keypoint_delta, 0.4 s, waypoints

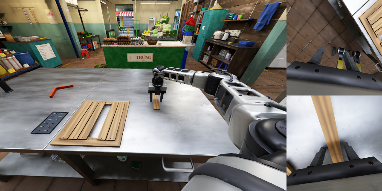R 89 426 529, 0 100 1, 100 0 -3, 58. L -418 273 58, 0 100 0, 84 0 55, 60. Base. Head -33 36. Camera 1205, 0 59 81, 100 0 0

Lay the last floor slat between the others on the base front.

R500503500500500500500500500 B500500500 E501500
